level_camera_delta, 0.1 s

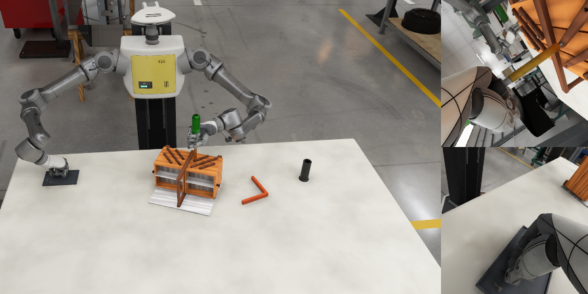R -682 1327 1500, -14 98 17, 94 8 34, 0, tips 19 45 122, 20 57 123, 7 47 75, -11 45 66. L -68 1059 1386, -30 11 -95, 95 -9 -31, 0, tips 23 -65 115, 22 -42 71, 5 -40 72, -10 -39 64. Base. Camera 1333, 3 60 80, 100 -5 0

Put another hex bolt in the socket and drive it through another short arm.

R500501500t499501499i500499500m500500500r500500500 L501503500499500500500t502494495i501493489m500490492r499492493 B500500500
